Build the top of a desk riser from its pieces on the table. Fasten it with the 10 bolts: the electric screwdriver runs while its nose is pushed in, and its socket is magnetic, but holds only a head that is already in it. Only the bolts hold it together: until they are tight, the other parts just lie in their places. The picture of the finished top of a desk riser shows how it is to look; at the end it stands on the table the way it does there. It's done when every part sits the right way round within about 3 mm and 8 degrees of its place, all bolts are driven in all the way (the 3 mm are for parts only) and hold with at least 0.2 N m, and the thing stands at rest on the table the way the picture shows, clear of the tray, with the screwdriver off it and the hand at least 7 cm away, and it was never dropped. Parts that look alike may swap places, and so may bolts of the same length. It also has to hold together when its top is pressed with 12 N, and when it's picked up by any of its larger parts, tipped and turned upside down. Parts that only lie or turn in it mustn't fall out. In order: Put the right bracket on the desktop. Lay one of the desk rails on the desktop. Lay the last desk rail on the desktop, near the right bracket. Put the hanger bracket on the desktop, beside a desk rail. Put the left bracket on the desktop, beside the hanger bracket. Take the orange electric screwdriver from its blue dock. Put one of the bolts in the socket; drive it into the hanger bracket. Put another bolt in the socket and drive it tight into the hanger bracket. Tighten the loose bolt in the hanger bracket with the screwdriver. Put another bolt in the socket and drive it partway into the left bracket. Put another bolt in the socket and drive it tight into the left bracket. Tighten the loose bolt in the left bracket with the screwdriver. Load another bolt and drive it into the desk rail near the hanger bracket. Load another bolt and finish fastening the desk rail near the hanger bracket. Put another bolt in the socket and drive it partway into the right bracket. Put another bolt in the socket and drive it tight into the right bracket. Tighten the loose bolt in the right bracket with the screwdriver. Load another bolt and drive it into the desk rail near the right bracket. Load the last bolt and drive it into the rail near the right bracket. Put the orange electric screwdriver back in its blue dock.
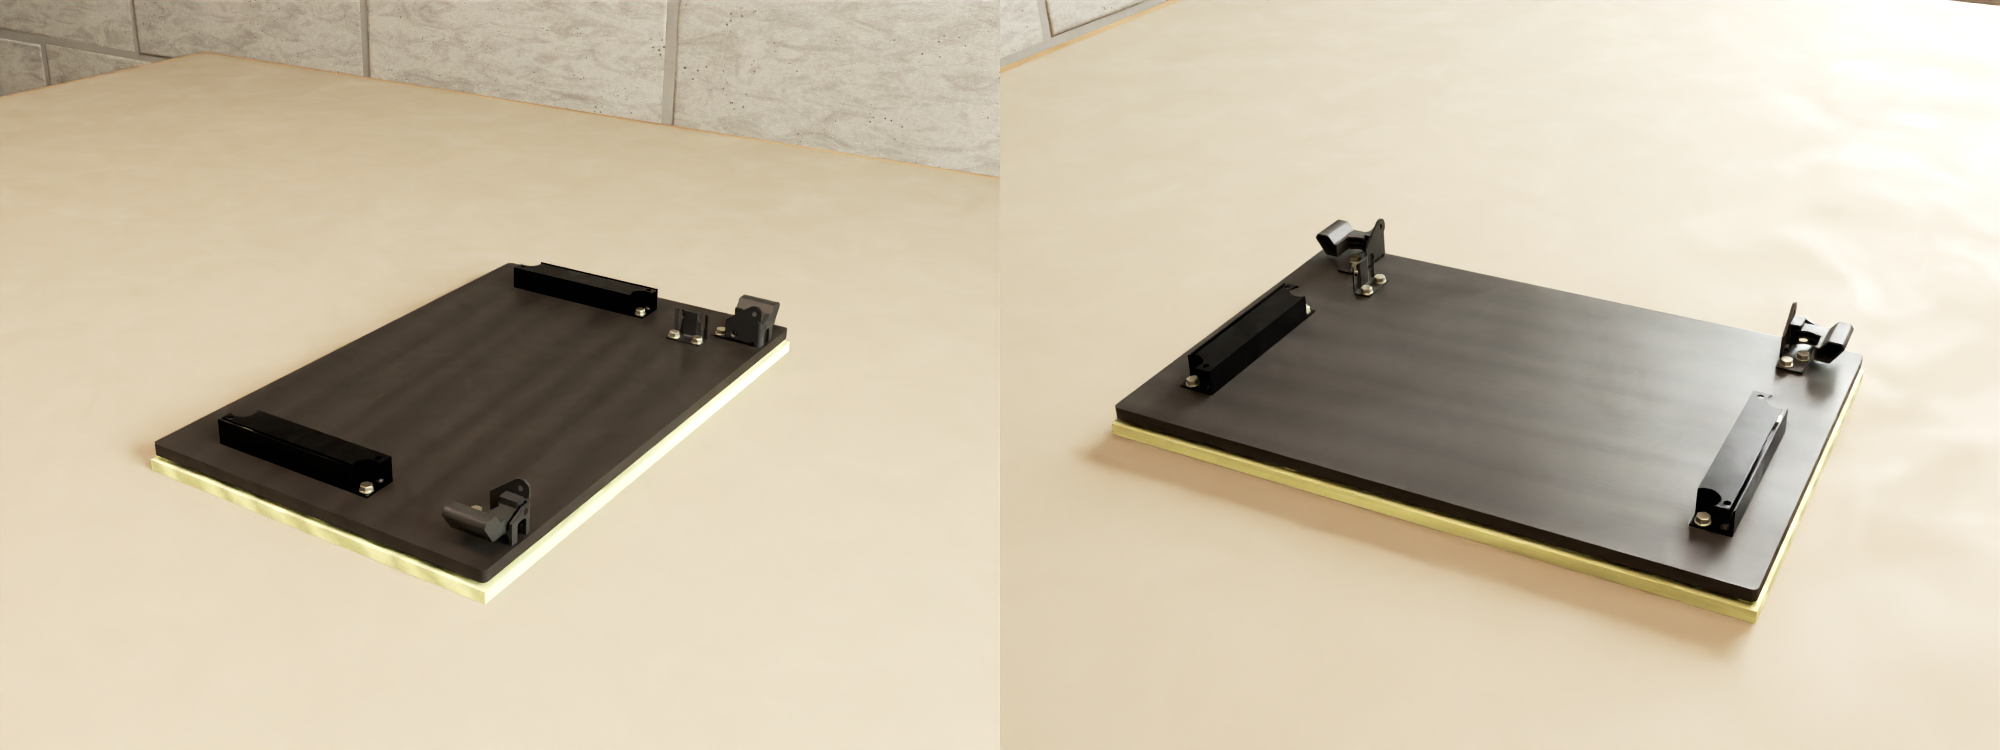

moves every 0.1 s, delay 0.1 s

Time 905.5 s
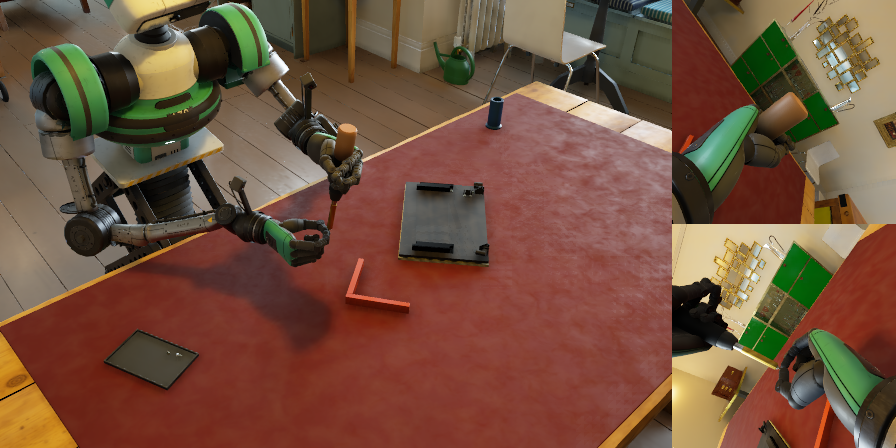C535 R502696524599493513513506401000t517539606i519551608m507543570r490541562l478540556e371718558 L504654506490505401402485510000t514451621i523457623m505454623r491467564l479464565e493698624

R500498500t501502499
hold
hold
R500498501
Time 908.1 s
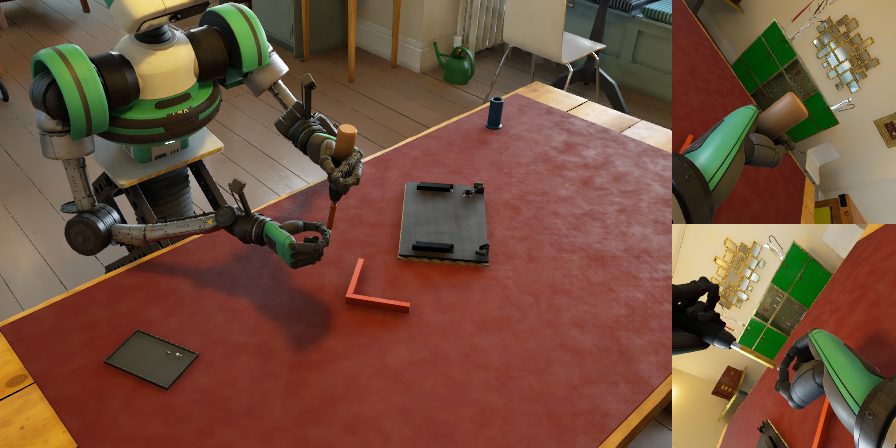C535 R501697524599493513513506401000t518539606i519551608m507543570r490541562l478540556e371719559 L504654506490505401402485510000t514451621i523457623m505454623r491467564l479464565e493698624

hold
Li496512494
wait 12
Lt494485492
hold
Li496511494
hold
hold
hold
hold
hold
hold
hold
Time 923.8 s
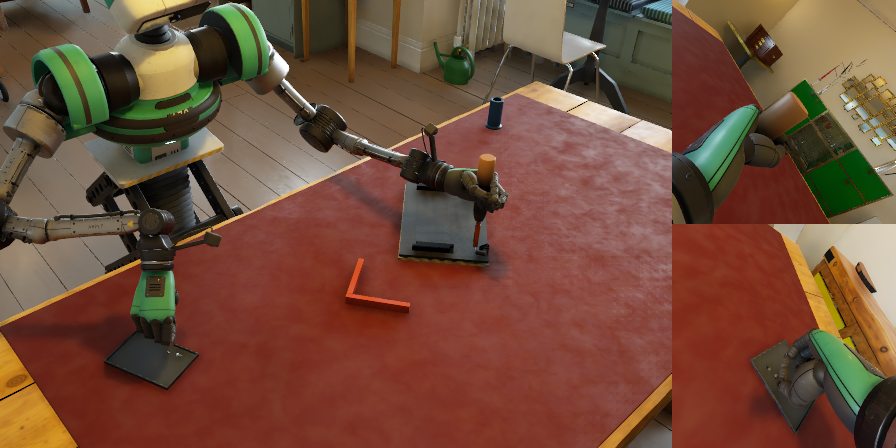C535 R427728483500600500504500400000t517541606i519550608m506544564r490543558l478541552e340683516 L584690543523500403403500477000t514451621i522457623m505453623r491467564l479464565e495703647

hold
hold
hold
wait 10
L500500501
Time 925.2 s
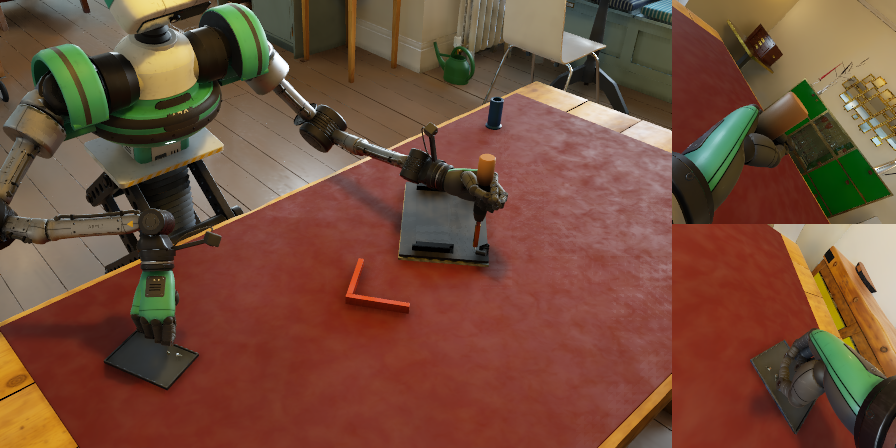C535 R427728483500600500504500400000t517541606i519550608m506544564r490543558l478541552e340683516 L584690543523500403403500477000t514451621i522457623m505453623r491467564l479464565e495703647

L501502502
L502503503
L503502502
L502502502
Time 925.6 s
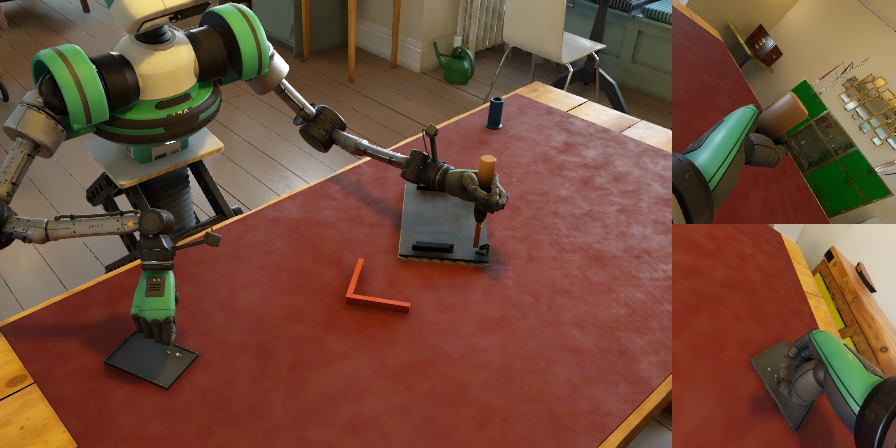C535 R427728483500600500504500400000t517541606i519550608m506544564r490543558l478541552e340683516 L585691544522500403403500478000t514451621i522457623m505453623r491467564l479464565e495703647

L502501502
hold
L501499501
hold
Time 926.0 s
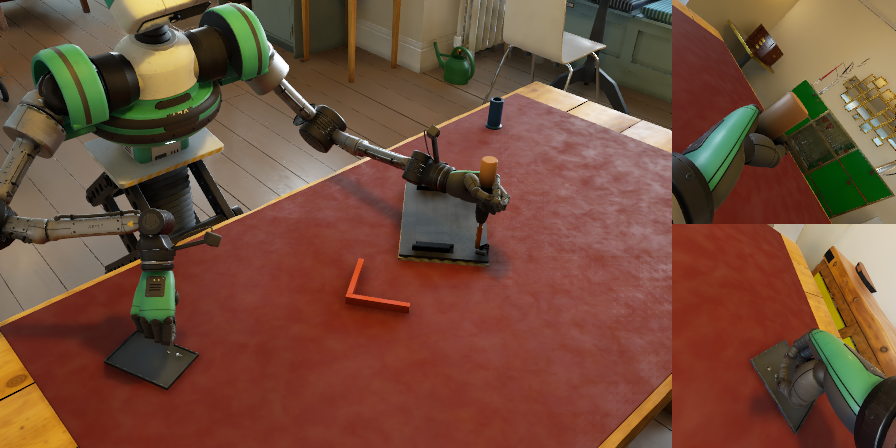C535 R427728483500600500504500400000t517541606i519550608m506544564r490543558l478541552e340683516 L586692544523500403403500477000t514451621i522457623m505453623r491467564l479464565e495703647

hold
L500498500
hold
L499499501
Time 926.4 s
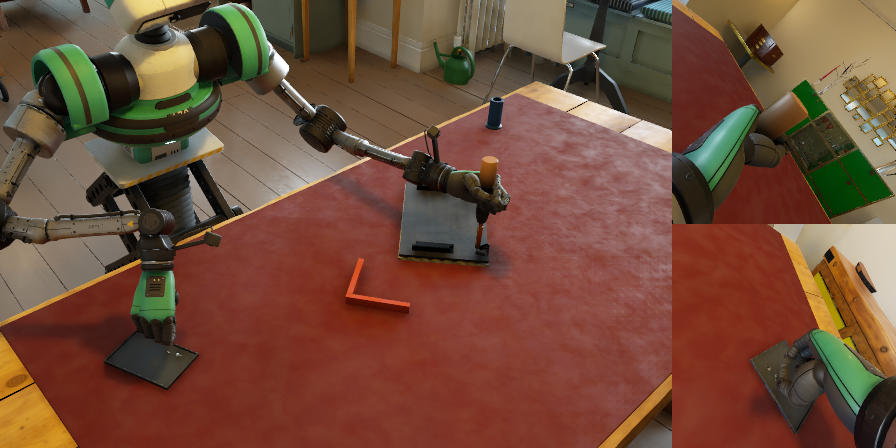C535 R427728483500600500504500400000t517541606i519550608m506544564r490543558l478541552e340683516 L586692544523500403403500477000t514451621i522457623m505453623r491467564l479464565e495703647

hold
L499499500
hold
L499499499
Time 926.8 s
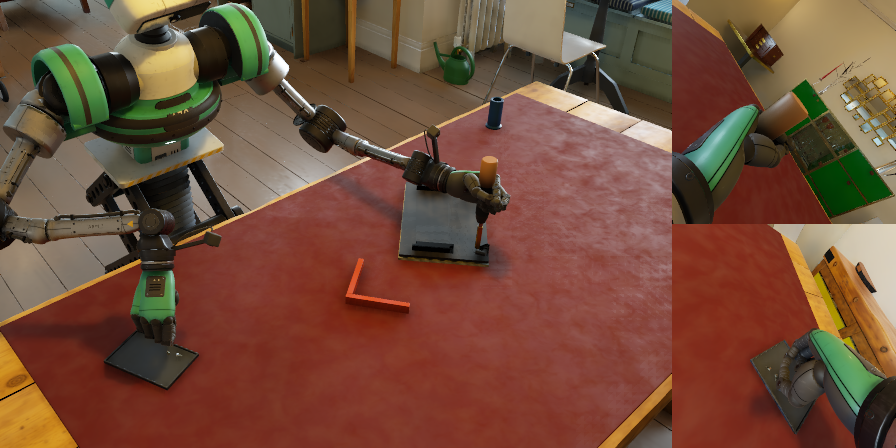C535 R427728483500600500504500400000t517541606i519550608m506544564r490543558l478541552e340683516 L586692544523500403403500477000t514451621i522457623m505453623r491467564l479464565e495703647

hold
L500499499
L501499500
hold
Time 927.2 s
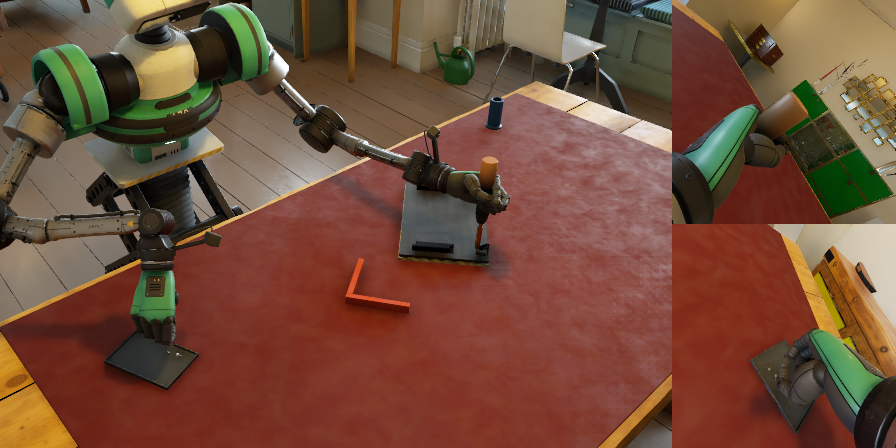C535 R427728483500600500504500400000t517541606i519550608m506544564r490543558l478541552e340683516 L586692544523500403403500477000t514451621i522457623m505453623r491467564l479464565e495703647

hold
hold
L499499501
L498499500
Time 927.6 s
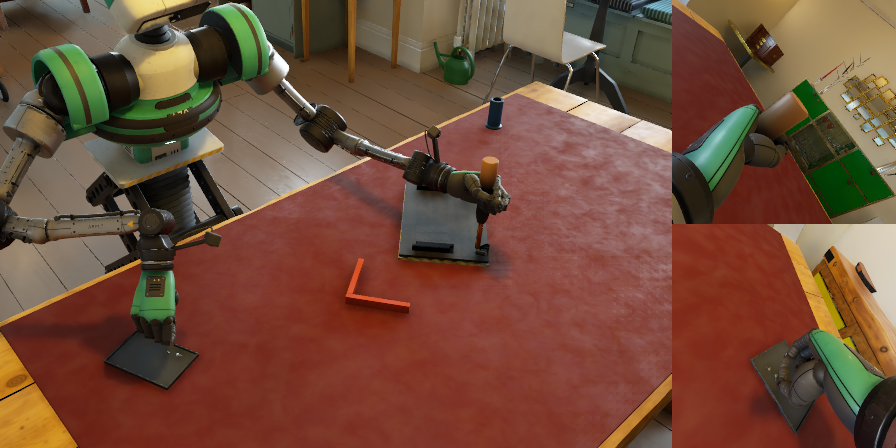C535 R427728483500600500504500400000t517541606i519550608m506544564r490543558l478541552e340683516 L586692544523500403403500477000t514451621i522457623m505453623r491467564l479464565e495703647

hold
L499499499
L499499500
L499499500
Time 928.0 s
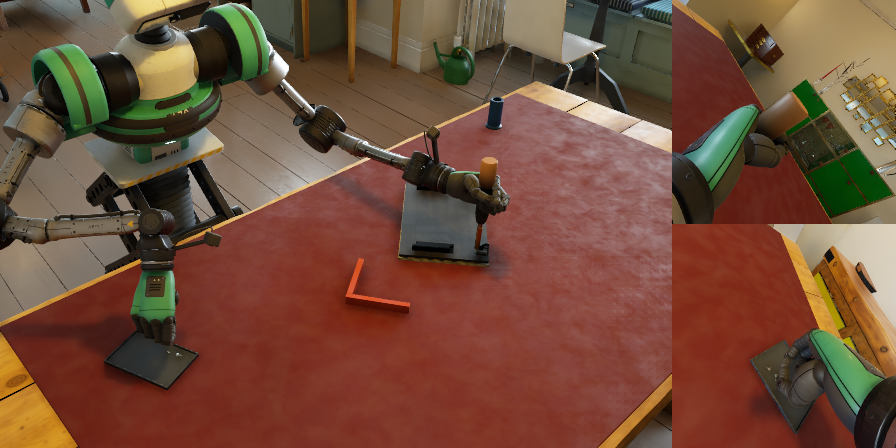C535 R427728483500600500504500400000t517541606i519550608m506544564r490543558l478541552e340683516 L585692544523500403403500477000t514451621i522457623m505453623r491467564l479464565e495703647

L499499500
hold
L499499500
hold
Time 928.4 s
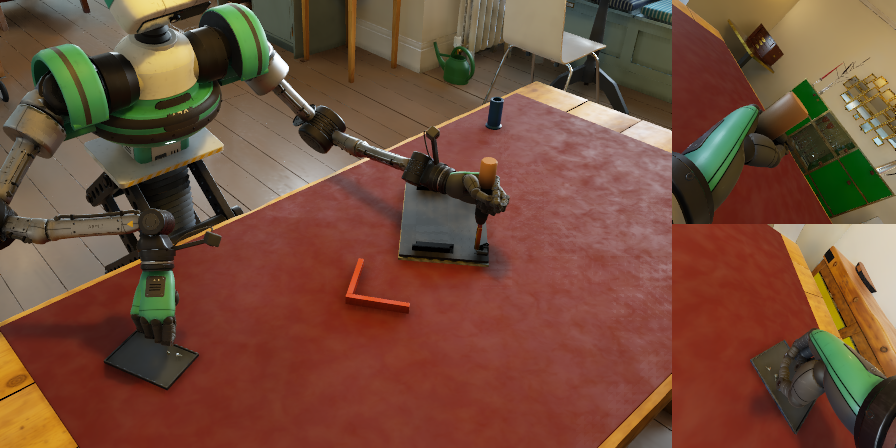C535 R427728483500600500504500400000t517541606i519550608m506544564r490543558l478541552e340683516 L585692544523500403403500477000t514451621i522457623m505453623r491467564l479464565e494703647

hold
hold
hold
hold
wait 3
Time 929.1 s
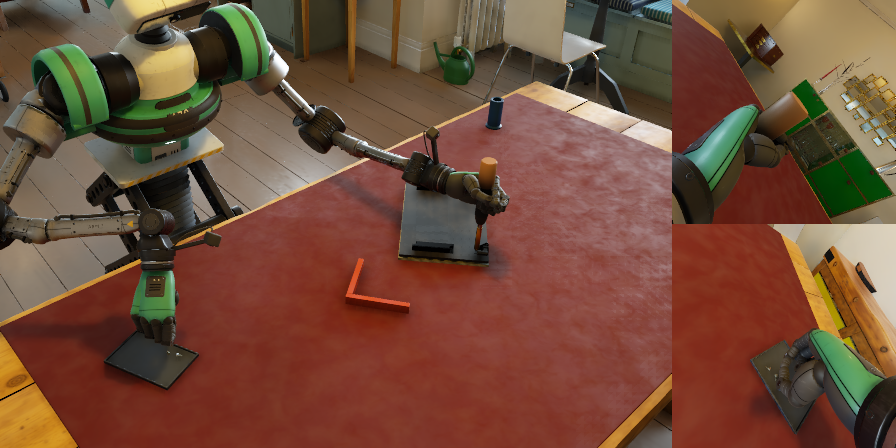C535 R427728483500600500504500400000t517541606i519550608m506544564r490543558l478541552e340683516 L585692544523500403403500477000t514451621i522457623m505453623r491467564l479464565e494703647

hold
hold
hold
hold
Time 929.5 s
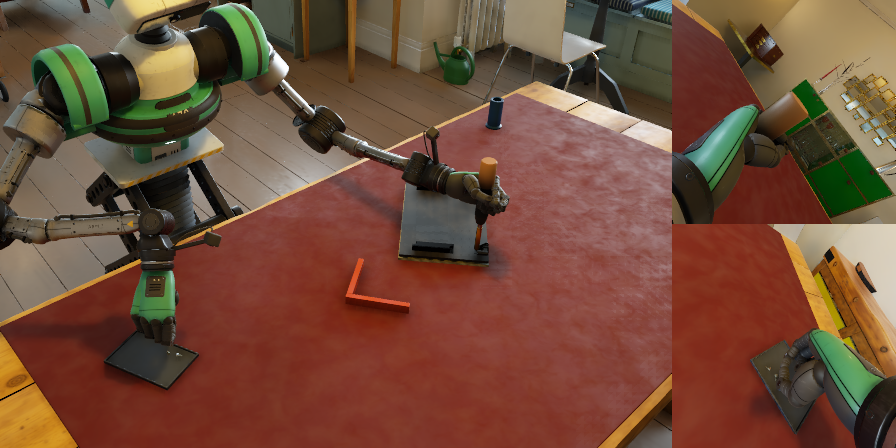C535 R427728483500600500504500400000t517541606i519550608m506544564r490543558l478541552e340683516 L585692544523500403403500477000t514451621i522457623m505453623r491467564l479464565e494703647

hold
hold
L499500500
hold
L500501500
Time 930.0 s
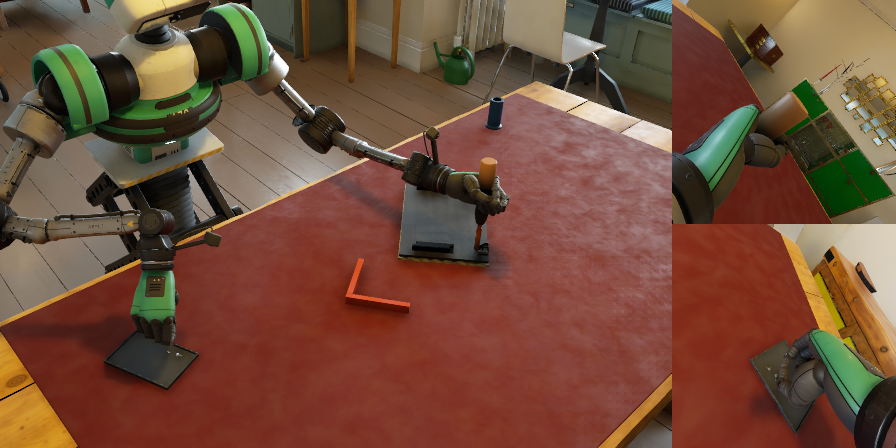C535 R427728483500600500504500400000t517541606i519550608m506544564r490543558l478541552e340683516 L585693544523500403403500477000t514451621i522457623m505453623r491467564l479464565e494703647

hold
hold
L500500501
hold
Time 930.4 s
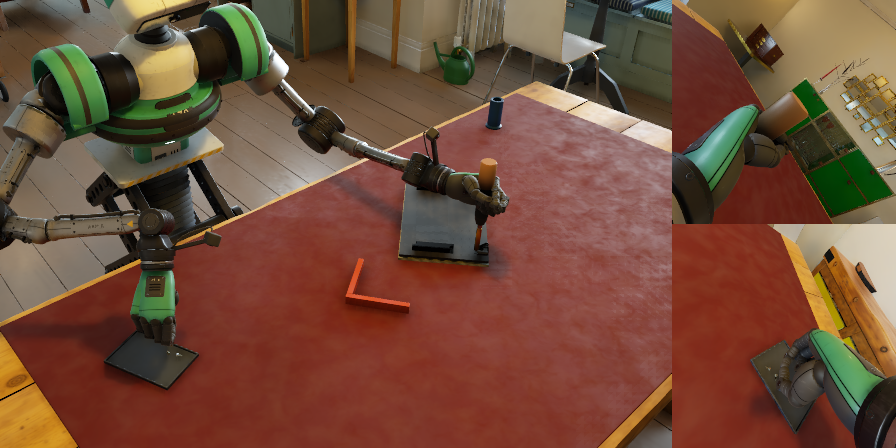C535 R427728483500600500504500400000t517541606i519550608m506544564r490543558l478541552e340683516 L585693544523500403403500477000t514451621i522457623m505453623r491467564l479464565e494703647

L499500501
hold
L499500500
L499500499
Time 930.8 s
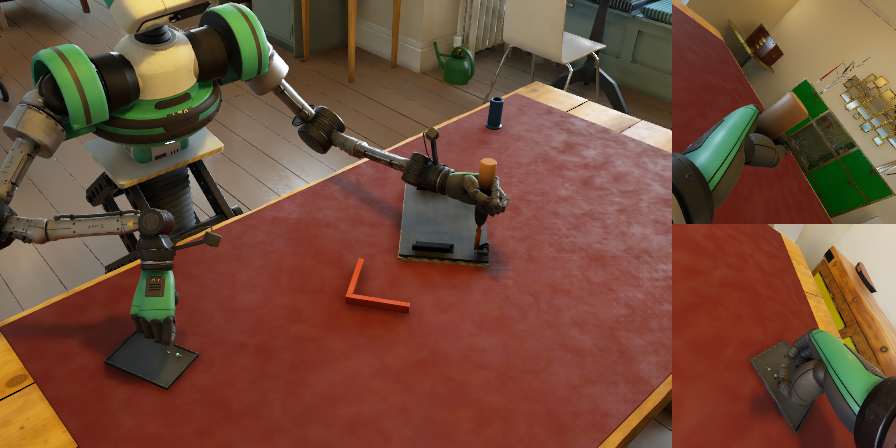C535 R427728483500600500504500400000t517541606i519550608m506544564r490543558l478541552e340683516 L585693544523500403403500477000t514451621i522457623m505453623r491467564l479464565e494703647

hold
L500500499
L501499499
L501499500
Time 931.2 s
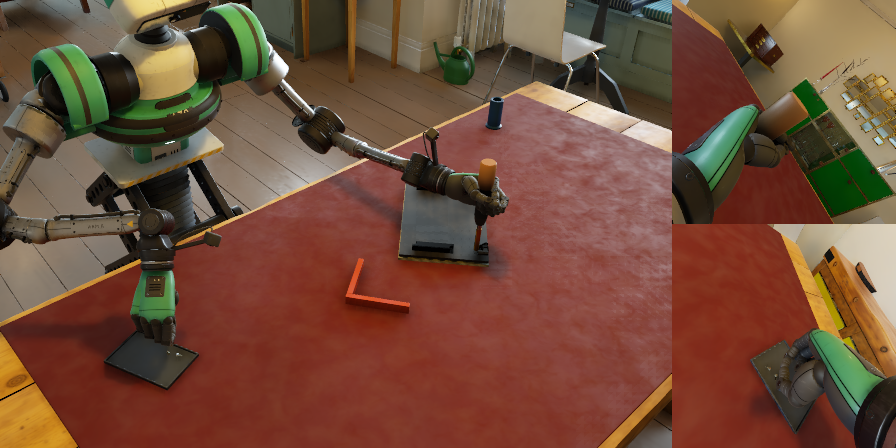C535 R427728483500600500504500400000t517541606i519550608m506544564r490543558l478541552e340683516 L585693544523500403403500477000t514451621i522457623m505453623r491467564l479464565e494703647

hold
L500500501
L499501501
L499502500
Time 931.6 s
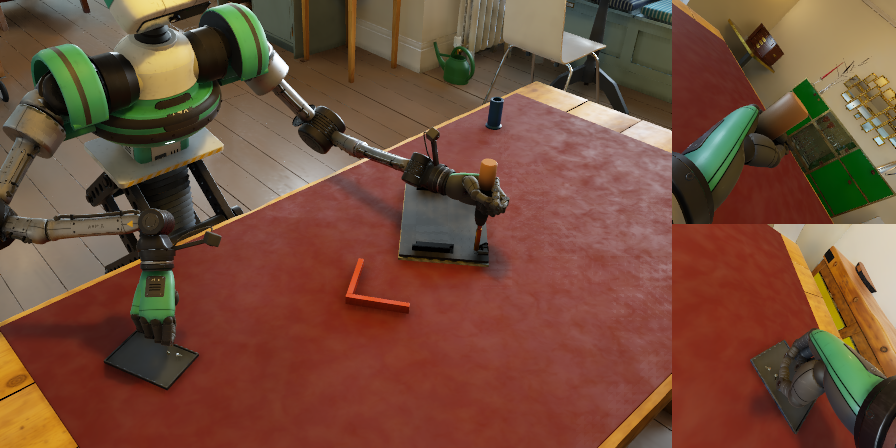C535 R427728483500600500504500400000t517541606i519550608m506544564r490543558l478541552e340683516 L585693544523500403403500477000t514451621i522457623m505453623r491467564l479464565e494703647

L500504500
L500505499
L500505500
hold
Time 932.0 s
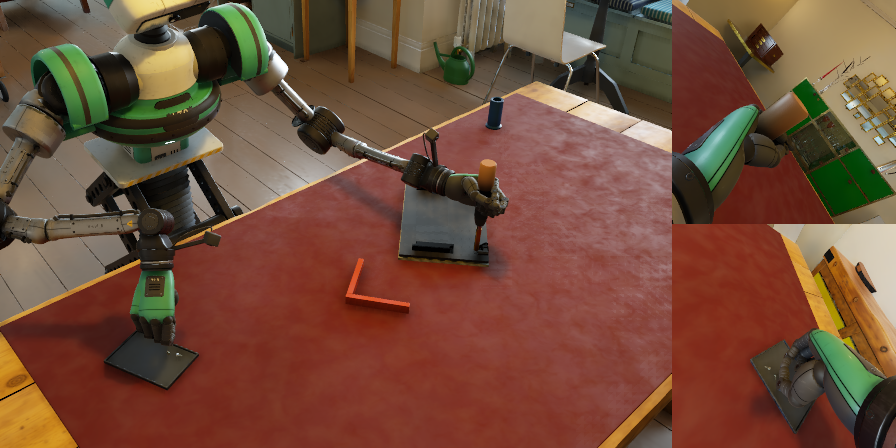C535 R427728483500600500504500400000t517541606i519550608m506544564r490543558l478541552e340683516 L585694544523501403403500477000t514451621i522457623m505453623r491467564l479464565e494704646

L501504500
hold
hold
hold
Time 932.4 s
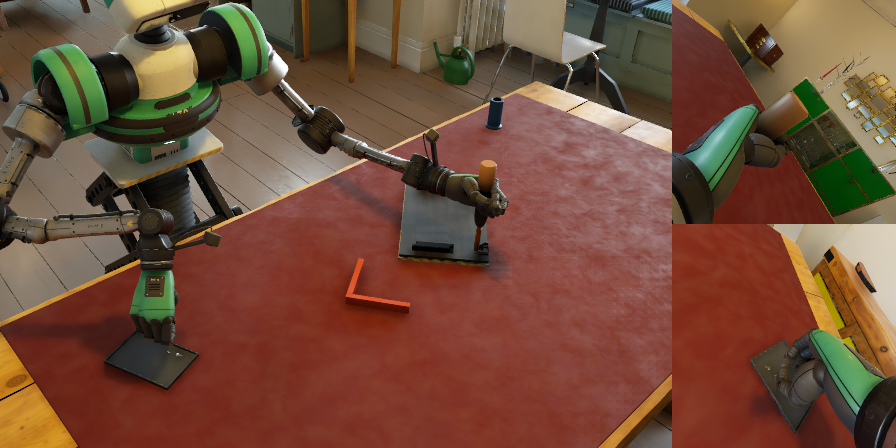C535 R427728483500600500504500400000t517541606i519550608m506544564r490543558l478541552e340683516 L585694544523501403403500477000t514451621i522457623m505453623r491467564l479464565e494703646

Lt494484491
hold
hold
hold
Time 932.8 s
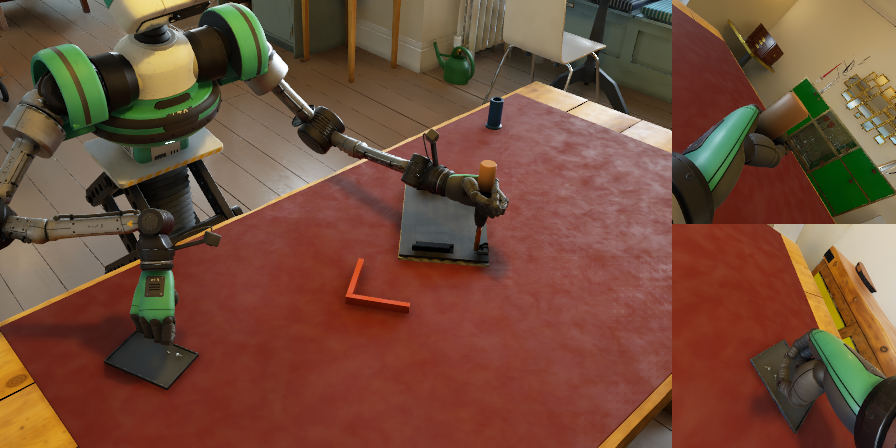C535 R427728483500600500504500400000t517541606i519550608m506544564r490543558l478541552e340683516 L585694544523501403403500477000t514451621i522457623m505453623r491467564l479464565e494703646

L500504500
hold
hold
L501504500
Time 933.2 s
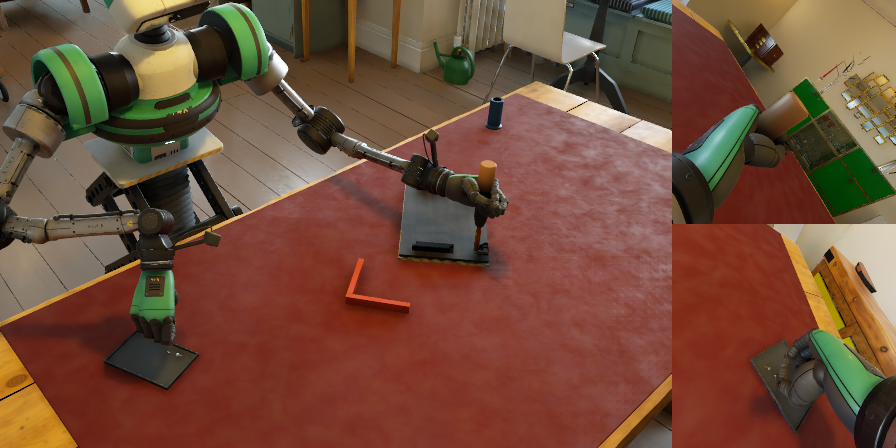C535 R427728483500600500504500400000t517541606i519550608m506544564r490543558l478541552e340683516 L585694543523501403403500477000t514451621i522457623m505453623r491467564l479464565e494704646

hold
hold
hold
hold
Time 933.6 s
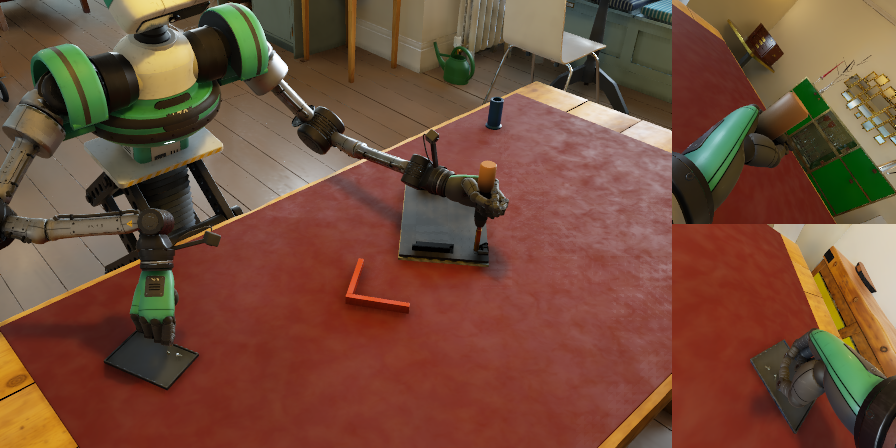C535 R427728483500600500504500400000t517541606i519550608m506544564r490543558l478541552e340683516 L585694543523501403403500477000t514451621i522457623m505453623r491467564l479464565e494703646

hold
hold
hold
hold
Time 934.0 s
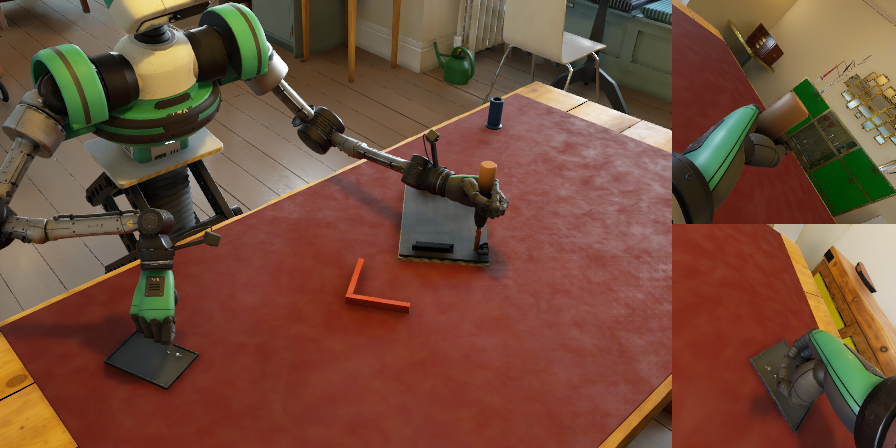C535 R427728483500600500504500400000t517541606i519550608m506544564r490543558l478541552e340683516 L585694543523501403403500477000t514451621i522457623m505453623r491467564l479464565e494703646

hold
hold
hold
L500504501
